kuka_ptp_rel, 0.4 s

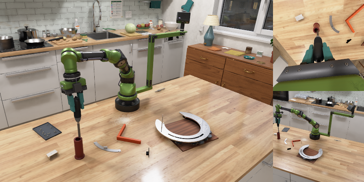R joints 43 48 -52 43 4 121 -118, 281 -471 270, 15 0 -99, -3 100 0, 31. Camera 1101 -796 747, -71 56 -42, 61 79 3

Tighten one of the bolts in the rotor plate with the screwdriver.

PTP_REL {A1 -15.88, A2 -11.71, A3 -2.27, A4 21.49, A5 -2.24, A6 -9.83, A7 -6.94}
GRIP(0.2)
